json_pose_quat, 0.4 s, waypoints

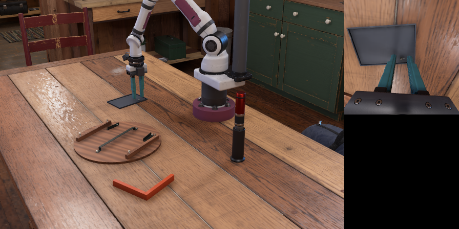R 198 -285 786, 0 1 -100, -100 -4 0, 25. Camera 964 1347 1509, -45 -79 -41, -86 50 -2
{"arm": {"position": [0.198, -0.285, 0.786], "rotation": [0.004, -0.721, 0.693, 0.001], "gripper": 0.025}}

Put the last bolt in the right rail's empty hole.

{"arm": {"rotation": [0.003, -0.720, 0.694, 0.001], "gripper": 0.019}}
